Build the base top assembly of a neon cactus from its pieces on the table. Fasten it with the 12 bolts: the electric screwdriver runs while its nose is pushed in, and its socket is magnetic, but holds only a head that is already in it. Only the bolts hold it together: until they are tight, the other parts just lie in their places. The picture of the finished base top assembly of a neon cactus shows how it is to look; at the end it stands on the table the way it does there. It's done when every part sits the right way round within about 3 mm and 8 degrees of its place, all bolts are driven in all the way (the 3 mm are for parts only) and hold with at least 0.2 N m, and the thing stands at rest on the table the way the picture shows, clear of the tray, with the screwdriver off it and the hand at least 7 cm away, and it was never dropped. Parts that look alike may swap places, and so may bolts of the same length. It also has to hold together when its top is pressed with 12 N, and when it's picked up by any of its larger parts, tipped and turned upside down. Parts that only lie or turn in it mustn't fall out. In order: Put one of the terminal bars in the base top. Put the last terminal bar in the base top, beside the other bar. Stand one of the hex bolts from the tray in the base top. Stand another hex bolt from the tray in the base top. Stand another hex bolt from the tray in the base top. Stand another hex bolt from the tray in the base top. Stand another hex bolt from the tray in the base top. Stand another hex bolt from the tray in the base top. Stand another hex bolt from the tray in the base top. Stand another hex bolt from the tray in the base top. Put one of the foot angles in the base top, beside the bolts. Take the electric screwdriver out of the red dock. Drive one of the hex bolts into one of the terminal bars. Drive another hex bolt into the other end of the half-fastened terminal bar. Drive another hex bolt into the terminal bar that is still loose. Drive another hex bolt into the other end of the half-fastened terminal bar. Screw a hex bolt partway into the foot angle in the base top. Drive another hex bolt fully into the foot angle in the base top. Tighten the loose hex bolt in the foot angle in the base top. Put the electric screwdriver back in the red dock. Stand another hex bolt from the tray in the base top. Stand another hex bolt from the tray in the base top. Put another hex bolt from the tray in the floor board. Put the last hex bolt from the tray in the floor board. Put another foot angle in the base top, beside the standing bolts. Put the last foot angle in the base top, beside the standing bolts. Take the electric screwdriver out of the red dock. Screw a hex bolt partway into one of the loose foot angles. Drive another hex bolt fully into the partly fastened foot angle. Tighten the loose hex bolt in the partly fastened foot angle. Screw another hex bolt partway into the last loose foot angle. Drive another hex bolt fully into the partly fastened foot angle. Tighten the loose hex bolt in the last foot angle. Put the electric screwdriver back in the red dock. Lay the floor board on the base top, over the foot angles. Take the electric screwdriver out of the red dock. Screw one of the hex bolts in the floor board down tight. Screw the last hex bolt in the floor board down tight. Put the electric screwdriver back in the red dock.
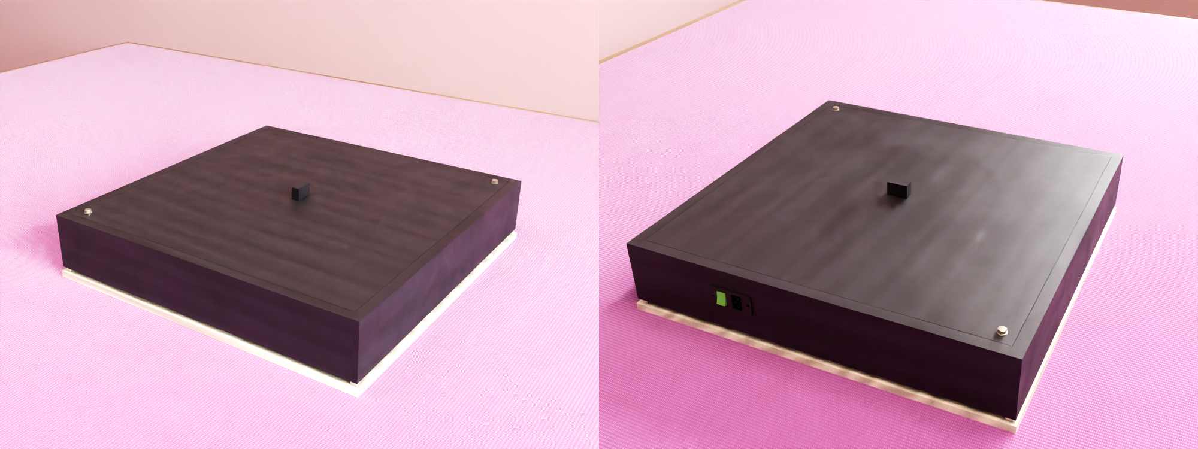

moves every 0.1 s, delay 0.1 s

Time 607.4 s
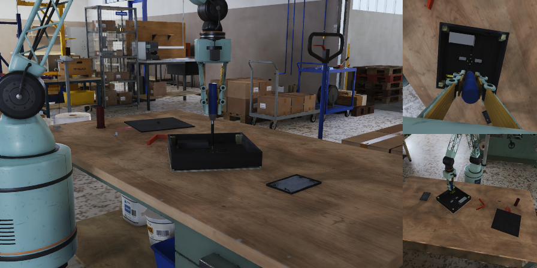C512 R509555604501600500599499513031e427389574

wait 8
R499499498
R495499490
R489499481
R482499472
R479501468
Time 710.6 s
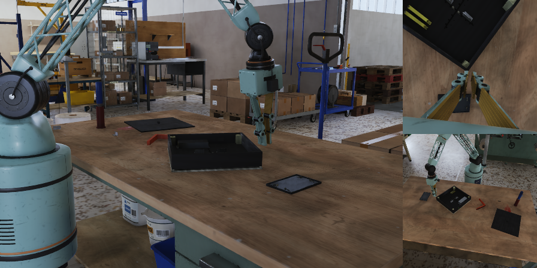C512 R557578573511599511579485559009e466411557

R538514464499498497500
R531521471499498498500
R523527480499499498500
R513525490
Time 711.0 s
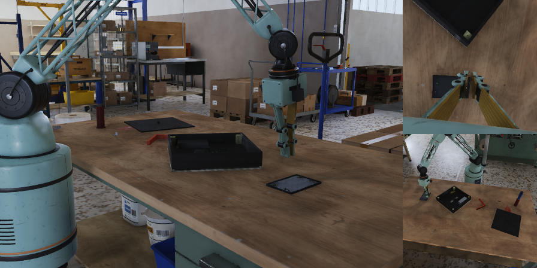C512 R571585559511599511577485562009e477421549

R505519497499500497500
R501509500
hold
hold
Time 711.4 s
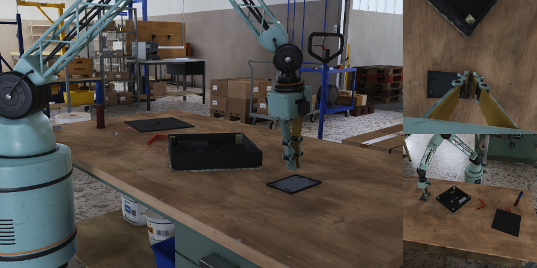C512 R573592557513599511577483562009e480424549

R500500501
hold
hold
hold
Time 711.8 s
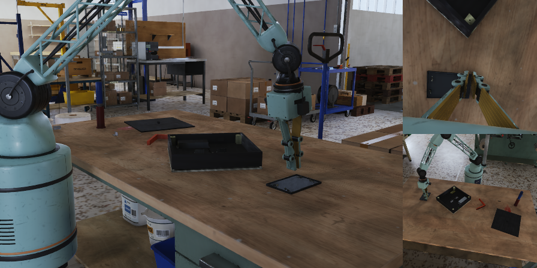C512 R573592557513599511577483562009e479424549

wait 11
R501501499
R506503493
R512506485500499500500
R515508481
R514509483500499500500
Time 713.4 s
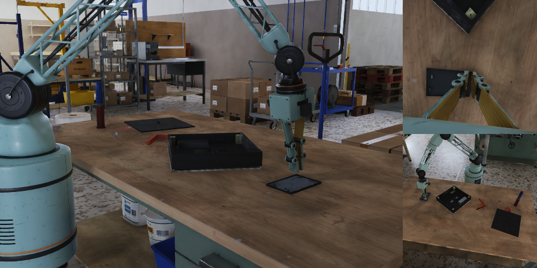C512 R576594553513599510576483563009e483427546

R508510490
R503510496
R500507499
R500505500
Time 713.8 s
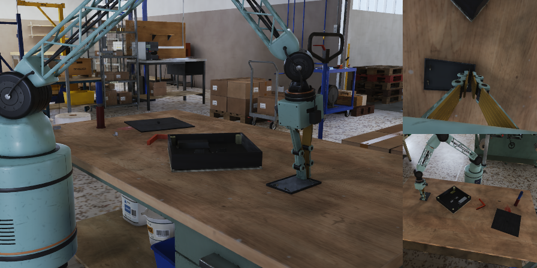C512 R579598549512599511576484563009e486430544

R500504500
hold
R500504500
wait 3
R500504500500500500495
R500504500500500500495
R500504500500500500495
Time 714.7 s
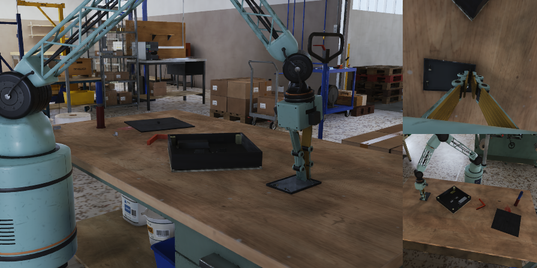C512 R579598549513599511576483563009e485430544

hold
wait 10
R499503500
R499497500
R498489501
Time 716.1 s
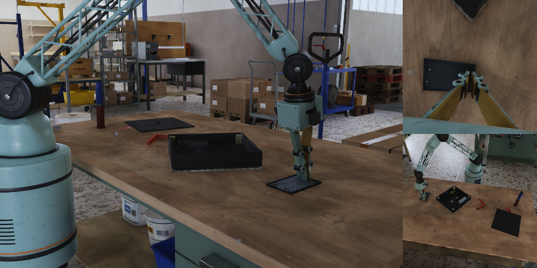C512 R579598549513599511576483563006e485430544

R488481509499503501500
R477477519499507502500
R467479527498510502500
R462483531498511503500
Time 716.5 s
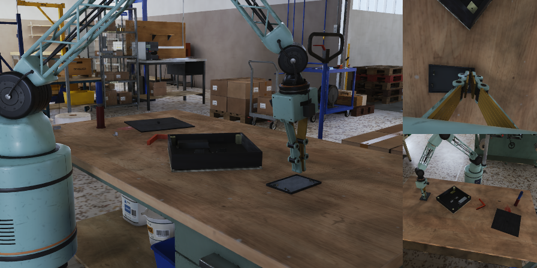C512 R573590554513599509580484558006e477421550

R461484531498511503500
R461483530499511504500
R460483532499511505500
R460485533499511505500
